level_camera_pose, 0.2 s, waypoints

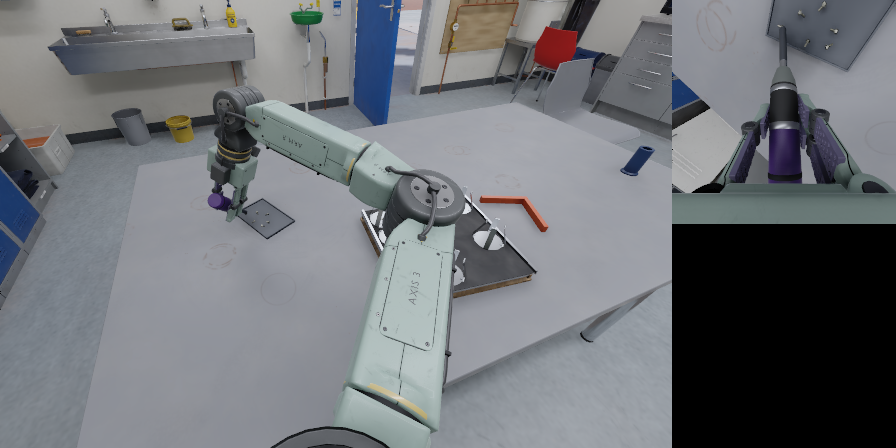R -254 427 533, -34 94 3, 86 33 -38, 32. Base. Camera 538, 0 67 74, 100 0 0
R437607383466594503586533462032 B500500500

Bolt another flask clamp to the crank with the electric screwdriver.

R445610381457590504590543490020
